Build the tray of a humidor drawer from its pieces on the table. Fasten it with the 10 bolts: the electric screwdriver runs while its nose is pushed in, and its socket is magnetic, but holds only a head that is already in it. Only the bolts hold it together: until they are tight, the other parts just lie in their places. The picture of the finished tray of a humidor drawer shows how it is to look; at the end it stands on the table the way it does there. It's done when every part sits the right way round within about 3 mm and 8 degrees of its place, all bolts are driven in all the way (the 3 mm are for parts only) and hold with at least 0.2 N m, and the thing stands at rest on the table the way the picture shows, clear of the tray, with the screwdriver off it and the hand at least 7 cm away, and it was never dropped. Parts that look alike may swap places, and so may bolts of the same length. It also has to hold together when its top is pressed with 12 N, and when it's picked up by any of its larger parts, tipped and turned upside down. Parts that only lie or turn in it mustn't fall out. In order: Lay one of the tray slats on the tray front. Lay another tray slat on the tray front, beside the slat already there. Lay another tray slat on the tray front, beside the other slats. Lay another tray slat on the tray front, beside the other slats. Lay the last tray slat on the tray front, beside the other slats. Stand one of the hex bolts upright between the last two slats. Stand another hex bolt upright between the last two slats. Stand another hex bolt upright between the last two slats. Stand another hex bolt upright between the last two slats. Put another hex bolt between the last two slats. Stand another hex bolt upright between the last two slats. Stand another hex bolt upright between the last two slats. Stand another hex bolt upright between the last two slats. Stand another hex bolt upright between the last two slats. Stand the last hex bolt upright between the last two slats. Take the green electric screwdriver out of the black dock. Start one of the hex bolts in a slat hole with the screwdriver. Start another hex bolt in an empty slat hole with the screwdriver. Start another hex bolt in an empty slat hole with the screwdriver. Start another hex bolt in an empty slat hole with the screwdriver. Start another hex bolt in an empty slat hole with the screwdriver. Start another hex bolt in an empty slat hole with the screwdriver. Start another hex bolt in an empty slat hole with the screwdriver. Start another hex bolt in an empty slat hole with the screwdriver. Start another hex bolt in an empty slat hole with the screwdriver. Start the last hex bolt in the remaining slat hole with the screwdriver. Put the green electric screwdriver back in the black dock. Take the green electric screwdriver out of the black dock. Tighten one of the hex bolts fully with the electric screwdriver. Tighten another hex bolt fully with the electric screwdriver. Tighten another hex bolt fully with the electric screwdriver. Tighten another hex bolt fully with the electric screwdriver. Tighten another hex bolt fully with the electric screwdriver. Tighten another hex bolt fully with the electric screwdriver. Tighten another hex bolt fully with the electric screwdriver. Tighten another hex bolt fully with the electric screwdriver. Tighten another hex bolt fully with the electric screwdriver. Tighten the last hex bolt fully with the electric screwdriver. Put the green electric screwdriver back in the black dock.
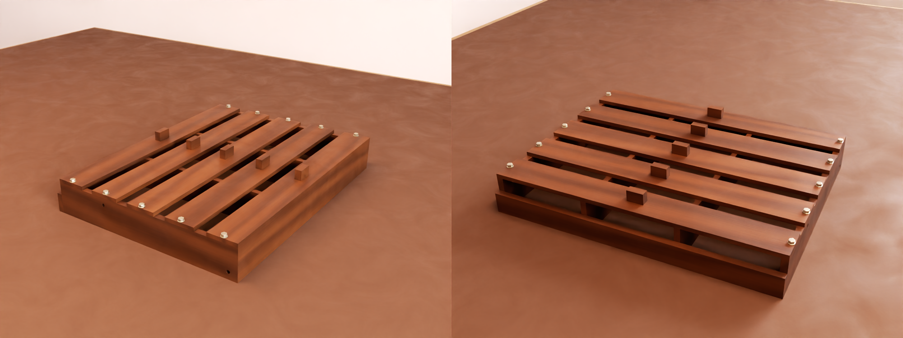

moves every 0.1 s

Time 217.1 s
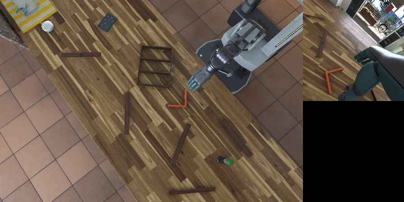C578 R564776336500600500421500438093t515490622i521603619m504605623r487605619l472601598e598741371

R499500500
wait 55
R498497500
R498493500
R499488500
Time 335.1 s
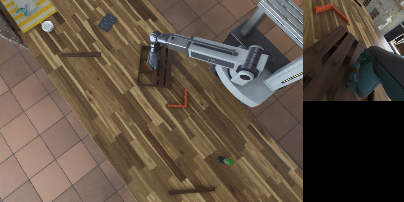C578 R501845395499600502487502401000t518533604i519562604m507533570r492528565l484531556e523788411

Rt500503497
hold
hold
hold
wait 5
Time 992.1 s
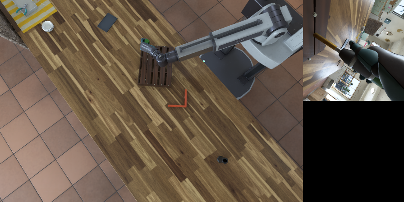C578 R486817430504526596401512501000t565596578i521543587m505534582r489534577l472541573e535791388

R499499500
R500496499
R501493499
R501491499
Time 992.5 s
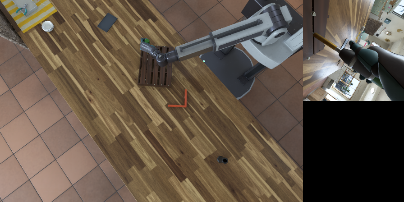C578 R486815430504526596401512501000t565596578i521543587m505534582r489534577l472541573e535789388

R501490500
R500493500
hold
hold
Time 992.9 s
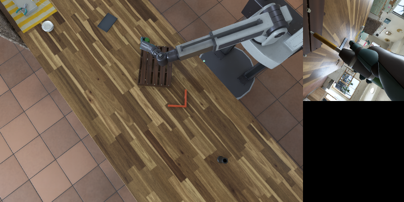C578 R486813430504526596401512501000t565596578i521543587m505534582r489534577l472541573e535787388

R500500499
hold
hold
hold
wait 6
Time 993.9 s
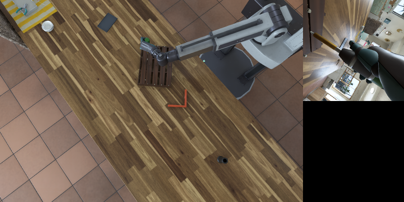C578 R486813430504526596401512501000t565596578i521543587m505534582r489534577l472541573e535787388

hold
hold
hold
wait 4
R502498501
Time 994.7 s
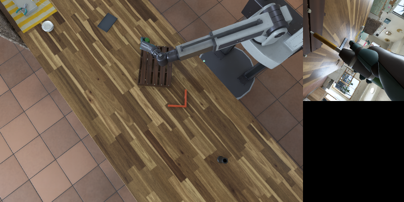C578 R486813430504526596401512501000t565596578i521543587m505534582r489534577l472541573e535787388

R507495502500501500500
R515493504500502500500
R524492506499502500500
R533492509499503500500
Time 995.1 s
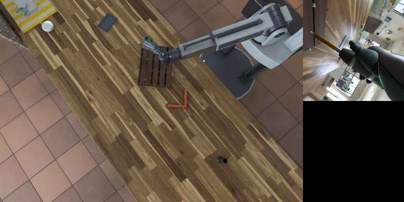C578 R492810431506526596401511503000t565596578i521543587m505534582r489534577l472541573e540785389

R540492512500505500500
R545494513500505500500
R546496513500505500500
R547498513500505500500
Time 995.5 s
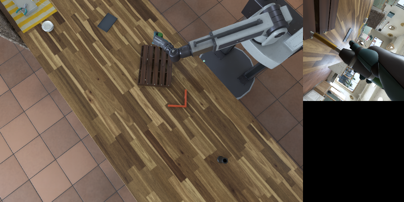C578 R511808437511526596401511509000t565596578i521543587m505534582r489534577l472541573e556783394

R546499513500506499500
R542501512500505499500
R534504510499504500500
R524507507499504500500
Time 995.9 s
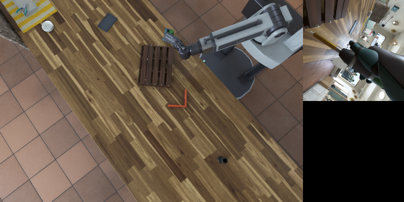C578 R529809442517526595402511515000t565596578i521543587m505534582r489534577l472541573e571783398

R511510503
R502510500
hold
hold
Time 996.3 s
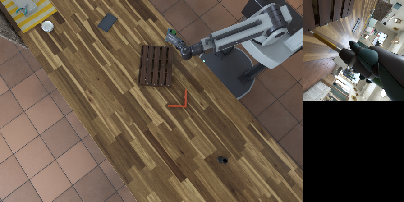C578 R532812443519526595402511517000t565596578i521543587m505534582r489534577l472541573e573785398

hold
hold
hold
hold
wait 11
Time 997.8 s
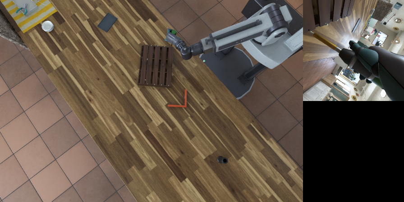C578 R532812443519526595402511517000t565596578i521543587m505534582r489534577l472541573e573785398

hold
hold
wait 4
R499501500
R499503499
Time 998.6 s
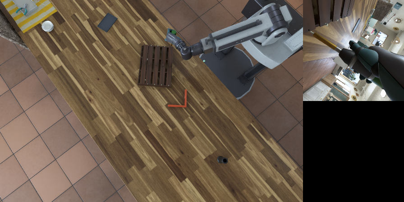C578 R532812443519526595402511517000t565596578i521543587m505534582r489534577l472541573e573785398

R499503499
R499502499
R499502500
R499502500
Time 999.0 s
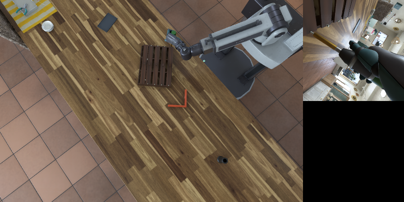C578 R532814443519526595402511517000t565596578i521543587m505534582r489534577l472541573e572787398

hold
R500500499
hold
hold
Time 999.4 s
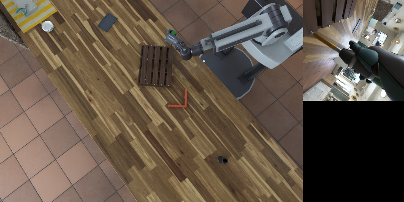C578 R532814443519526595402511517000t565596578i521543587m505534582r489534577l472541573e572787398

hold
hold
hold
hold
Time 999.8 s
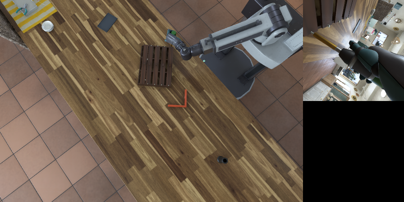C578 R532814443519526595402511517000t565596578i521543587m505534582r489534577l472541573e572787398

hold
hold
hold
hold
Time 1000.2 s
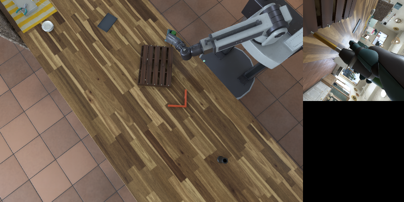C578 R532814443519526595402511517000t565596578i521543587m505534582r489534577l472541573e572787398

hold
hold
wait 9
R499501500
R499502500
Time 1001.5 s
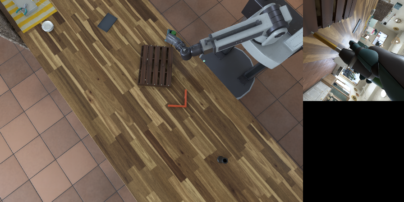C578 R532814443519526595402511517000t565596578i521543587m505534582r489534577l472541573e572787398

R500503500
R500502499
R499502499
hold
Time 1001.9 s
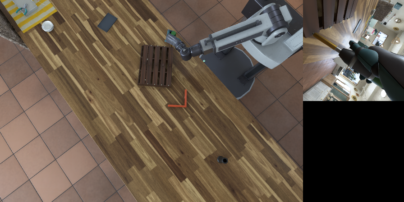C578 R532815443519526595402511517000t565596578i521543587m505534582r489534577l472541573e572788398

hold
hold
hold
hold
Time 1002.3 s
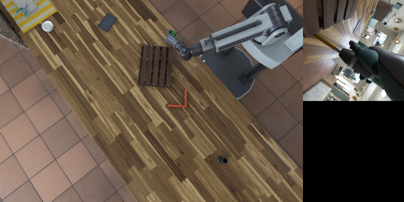C578 R532815443519526594402511517000t565596578i521543587m505534582r489534577l472541573e572788398

hold
hold
hold
hold
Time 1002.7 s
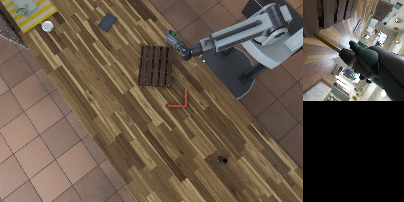C578 R532815443519526594402511517000t565596578i521543587m505534582r489534577l472541573e572788398

hold
hold
hold
hold
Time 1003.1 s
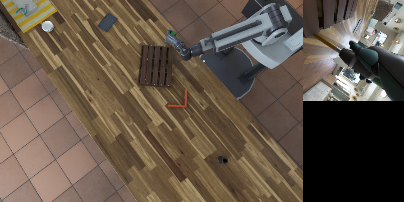C578 R532815443519526594402511517000t565596578i521543587m505534582r489534577l472541573e572788398

hold
hold
hold
hold
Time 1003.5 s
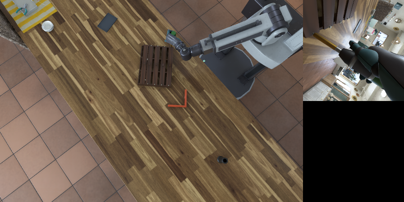C578 R532815443519526594402511517000t565596578i521543587m505534582r489534577l472541573e572788398

hold
hold
hold
hold
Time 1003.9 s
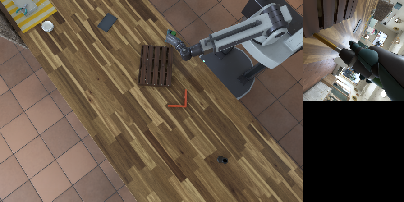C578 R532815443519526594402511517000t565596578i521543587m505534582r489534577l472541573e572788398

hold
hold
R500502500
R499504501
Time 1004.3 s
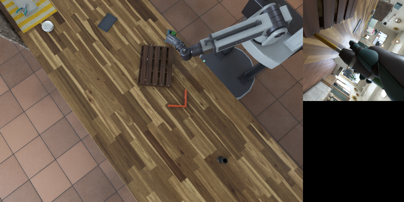C578 R532816443519527594402511517000t565596578i521543587m505534582r489534577l472541573e572788398

R499505501
R499505501
hold
R499503500
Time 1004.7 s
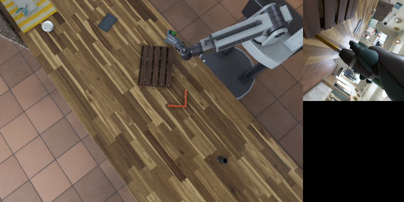C578 R532817444519528594402511517000t565596578i521543587m505534582r489534577l472541573e572789399

hold
hold
hold
hold
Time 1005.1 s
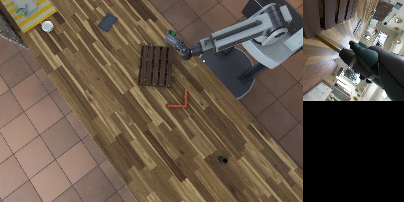C578 R532817444519528594402511517000t565596578i521543587m505534582r489534577l472541573e572788399

hold
hold
hold
hold
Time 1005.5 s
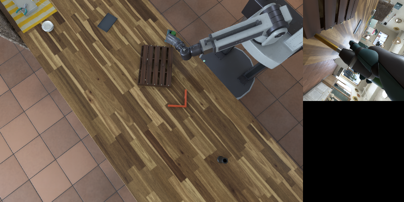C578 R532817444519528594402511517000t565596578i521543587m505534582r489534577l472541573e572789399

hold
hold
hold
R499502499
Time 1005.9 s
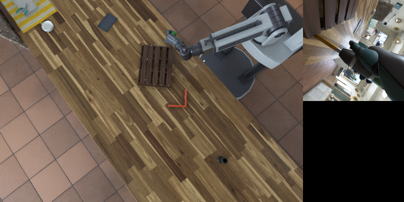C578 R532817444519528594402511517000t565596578i521543587m505534582r489534577l472541573e572789399

R499500498
R499499498
R500498498
hold
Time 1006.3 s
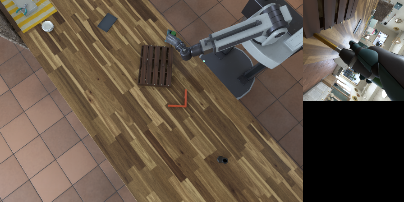C578 R532816443519527594402511517000t565596578i521543587m505534582r489534577l472541573e572788398

hold
hold
hold
hold
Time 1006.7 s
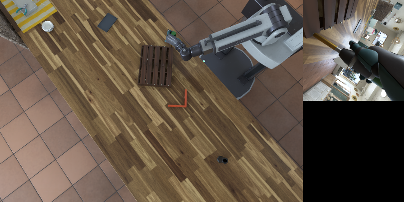C578 R532816443519526595402511517000t565596578i521543587m505534582r489534577l472541573e572788398

hold
hold
hold
hold
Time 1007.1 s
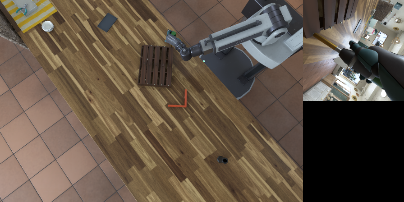C578 R532816443519526595402511517000t565596578i521543587m505534582r489534577l472541573e572788398

hold
hold
hold
hold
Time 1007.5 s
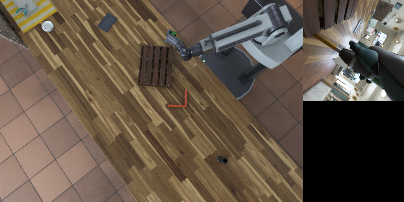C578 R532816443519526595402511517000t565596578i521543587m505534582r489534577l472541573e572788398

hold
hold
hold
hold
